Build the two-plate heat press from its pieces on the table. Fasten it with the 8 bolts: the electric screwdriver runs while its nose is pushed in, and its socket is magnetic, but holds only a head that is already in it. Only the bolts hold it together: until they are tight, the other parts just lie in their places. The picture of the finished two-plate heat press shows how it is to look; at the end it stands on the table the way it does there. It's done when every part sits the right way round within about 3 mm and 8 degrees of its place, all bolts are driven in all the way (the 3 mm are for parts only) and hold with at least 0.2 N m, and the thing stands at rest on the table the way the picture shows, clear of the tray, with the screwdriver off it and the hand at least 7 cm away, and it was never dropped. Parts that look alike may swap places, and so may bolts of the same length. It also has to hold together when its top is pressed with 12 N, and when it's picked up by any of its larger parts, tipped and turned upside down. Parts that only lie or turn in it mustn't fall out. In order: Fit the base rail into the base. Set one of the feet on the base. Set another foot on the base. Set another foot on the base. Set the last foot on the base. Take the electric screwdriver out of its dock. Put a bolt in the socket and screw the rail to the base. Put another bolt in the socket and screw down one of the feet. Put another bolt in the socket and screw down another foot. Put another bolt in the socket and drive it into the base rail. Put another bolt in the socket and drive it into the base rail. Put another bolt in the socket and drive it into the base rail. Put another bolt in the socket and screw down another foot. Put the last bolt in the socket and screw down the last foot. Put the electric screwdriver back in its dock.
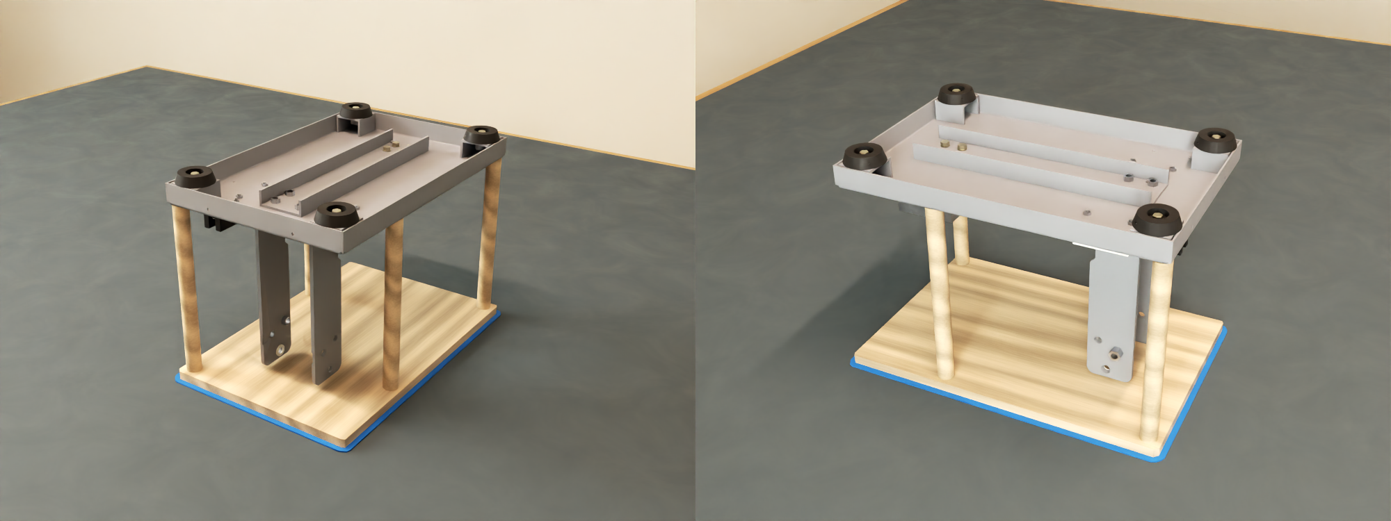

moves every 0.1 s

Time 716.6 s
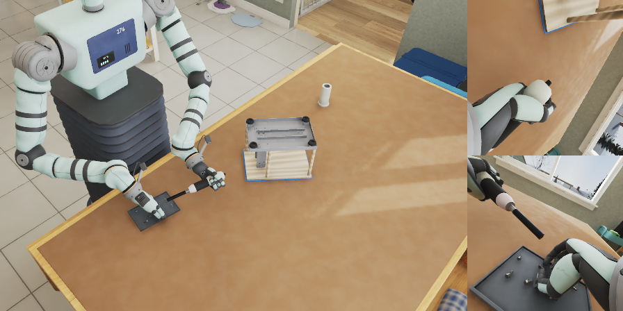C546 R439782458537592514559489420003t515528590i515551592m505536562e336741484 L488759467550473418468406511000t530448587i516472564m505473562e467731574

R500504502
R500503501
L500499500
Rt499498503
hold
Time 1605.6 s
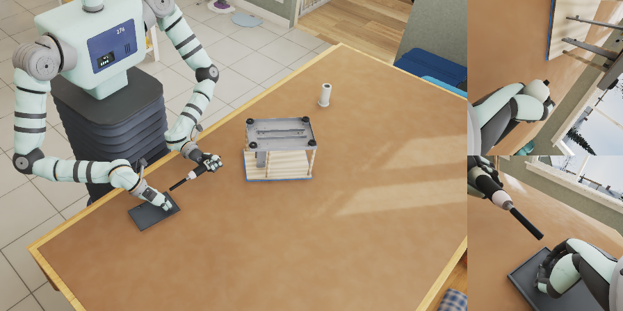C546 R442783467525593528577499436002t515529590i515551591m506536562e339737475 L486756488558452434458413526000t531445586i516471560m504472559e473731584

Rt500503499i501496499m500500498
Rt500506498i501494498m500500497 Lm501489488
Ri501496498
R499502501i501497499m500500497
Rt500502500i500498500m500500497
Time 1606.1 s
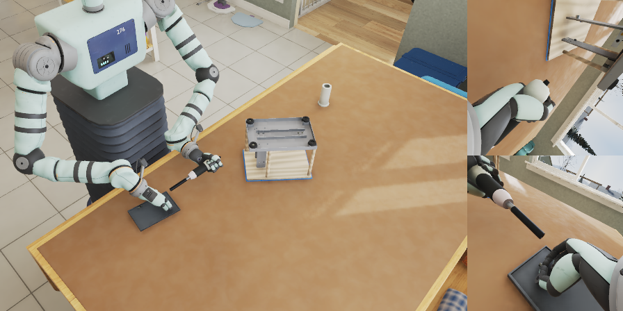C546 R442784467525593528577499436000t516533588i516546589m506536559e339737475 L486756488558452434458413526000t531445586i516471560m505472560e473731584

hold
Rm500500497
Rt499503500i500497500
Rm500500497
hold
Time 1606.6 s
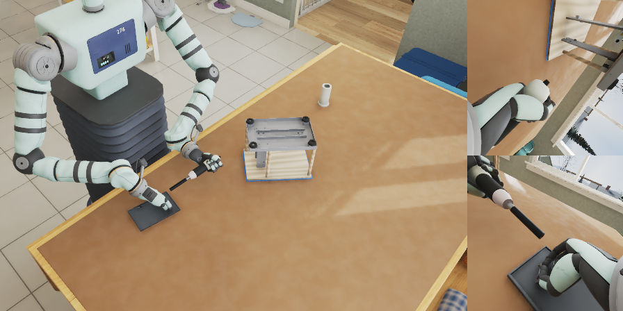C546 R442783467525593528577499436000t516534588i516545590m506536555e339737475 L486756488558452434458413526000t531445586i516471560m505472560e473731584

Rt500504499i501497499m500501498 Lm500489487
R499500501i501496499
R499496501
R500492501503501501500
R500488501508503501500t500505498i500495498m500501500
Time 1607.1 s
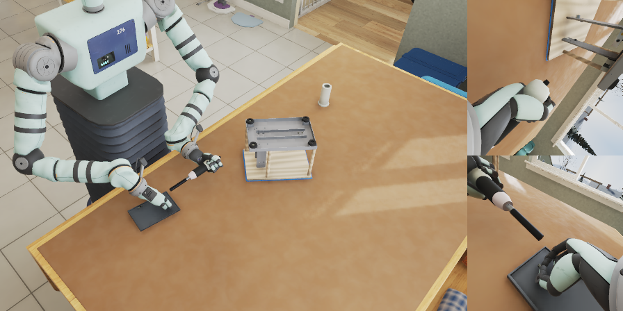C546 R442782467524592530577501436000t516534589i517545591m506537553e339736474 L486756488558452434458413526000t531445586i516471560m505472560e473731584

R500487501512504501500
R501488501515505502500
R501489501517506503500i501495497
R500489501517506503500
R500489501517506502500
